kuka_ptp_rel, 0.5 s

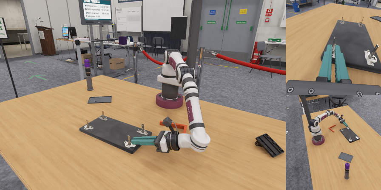R joints -41 89 43 -103 120 -84, 469 120 801, 27 -93 -26, -96 -28 -1, 6. Camera 907 504 1232, -73 -57 -38, -62 79 0

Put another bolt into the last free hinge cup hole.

PTP_REL {A1 0.00, A2 1.29, A3 -1.52, A4 -0.12, A5 0.17, A6 -0.30}
GRIP(0.0)
